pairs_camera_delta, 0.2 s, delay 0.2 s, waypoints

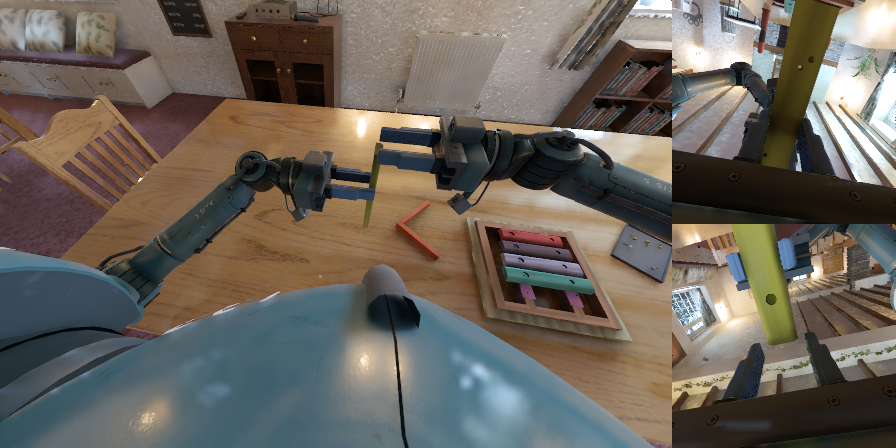R 75 -115 328, -98 -14 11, -18 78 -59, 46. L 58 -67 395, 98 14 -11, 18 -78 60, 31. Base. Camera 488, 0 -60 -80

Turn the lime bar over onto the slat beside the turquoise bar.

R: position x=-6 y=-1 z=+1 | L: position x=+0 y=+0 z=+0 grip=-30 | base forward=+0 left=+0 turn_left=+0.0
